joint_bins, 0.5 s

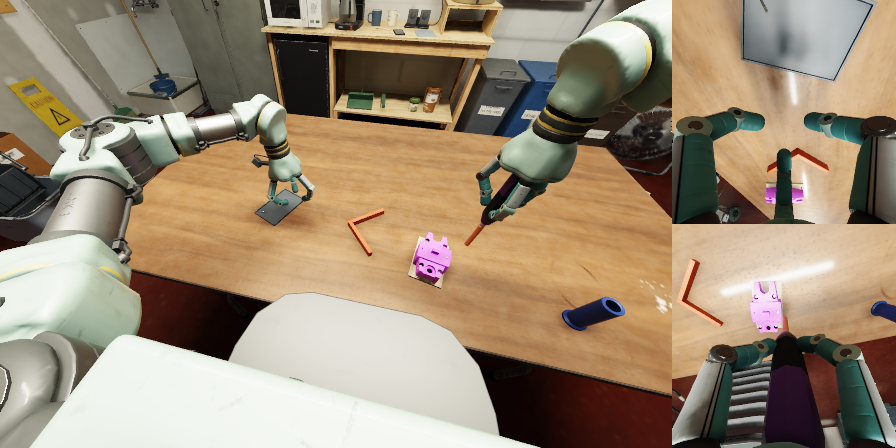R joints 112 45 -97 108 -110 114 -21, 460 -220 250, 0 0 -100, -70 -72 0, 25, tips 0 -18 145, 20 12 146, -18 10 145. L joints 88 43 -93 86 -112 97 32, 546 239 91, -4 -16 -99, 94 33 -9, 48, tips 0 33 136, 27 -16 134, -27 -16 134. Torso joints 296. Base. Camera 101 16 566, 61 14 -78, 22 -98 0

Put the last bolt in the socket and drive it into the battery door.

128 128 128 128 128 128 128 19 128 128 128 128 128 128 128 128 128 118 148 121 119 103 124 181 0 128 114 120 109 138 115 146 139 115 128 128 128 128
